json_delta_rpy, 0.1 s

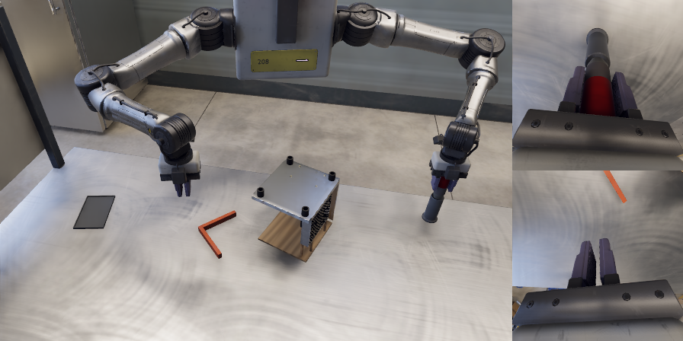R 500 -299 259, 0 0 -100, -1 100 0, 10. L 406 453 145, 0 1 -100, 22 97 1, 34. Base. Camera 1281 -154 960, -77 4 -64, 6 100 -1

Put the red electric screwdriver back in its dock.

{"left": {"position": {"x": 0.1, "y": 0.1, "z": -0.3}, "rotation": {"roll": -0.4, "pitch": 0.1, "yaw": 0.0}, "grip": 0.61}}
